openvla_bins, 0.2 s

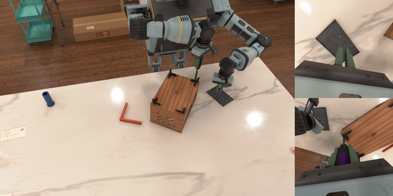R 277 -186 1192, 2 65 76, -70 56 -45, 29. L 449 -49 1383, 1 65 76, -96 -22 19, 8. Base. Camera 1082, -1 -65 -76

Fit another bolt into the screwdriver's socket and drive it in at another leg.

128 128 128 128 128 128 1 128 128 128 128 128 128 21 128 128 128
